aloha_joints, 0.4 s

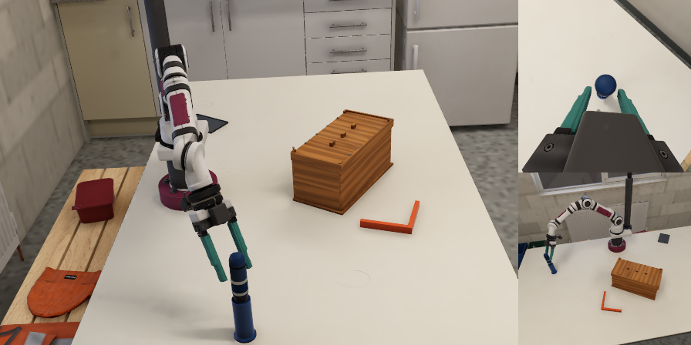R joints 76 44 75 11 42 -52, 196 -567 168, 32 -38 -87, -76 -65 0, 50. Camera 363 -1603 975, -8 87 -49, 100 5 -8
[1.327, 0.761, 1.307, 0.189, 0.738, -0.908, 0.62]

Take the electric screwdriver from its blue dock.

[1.310, 0.863, 1.233, 0.205, 0.698, -0.893, 0.62]
